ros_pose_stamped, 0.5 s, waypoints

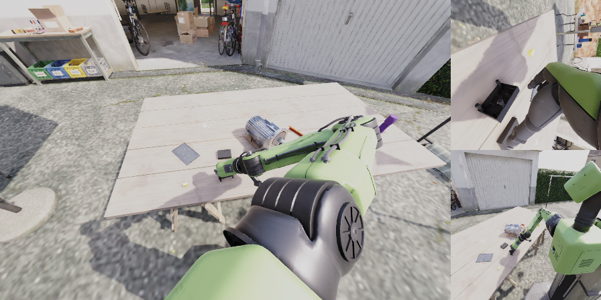R 363 -353 96, 46 -51 -73, 57 80 -20, 66, tips 15 -9 124, 15 101 125, 6 43 74, -10 40 66. Base. Head -48 50. Camera 102 -58 694, 43 -48 -77, -74 -67 0
pose: {position: {x: 0.3630, y: -0.3531, z: 0.0957}, orientation: {x: 0.248, y: 0.896, z: -0.198, w: 0.309}}
gripper: {position: 0.0661}
thumb: {thumb_x: 0.0155, thumb_y: -0.0091, thumb_z: 0.1240}
index: {index_x: 0.0152, index_y: 0.1009, index_z: 0.1253}
middle: {middle_x: 0.0063, middle_y: 0.0433, middle_z: 0.0738}
ring: {ring_x: -0.0099, ring_y: 0.0403, ring_z: 0.0660}
base: {forward: 0.0000, left: 0.0000, turn_left: 0.000}
head: {pan: -0.838, tilt: 0.871}

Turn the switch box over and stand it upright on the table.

pose: {position: {x: 0.3617, y: -0.3534, z: 0.0440}, orientation: {x: 0.234, y: 0.896, z: -0.090, w: 0.366}}
index: {index_x: 0.0152, index_y: 0.1023, index_z: 0.1252}
middle: {middle_x: 0.0064, middle_y: 0.0432, middle_z: 0.0735}
ring: {ring_x: -0.0099, ring_y: 0.0403, ring_z: 0.0661}
head: {pan: -0.836, tilt: 0.872}
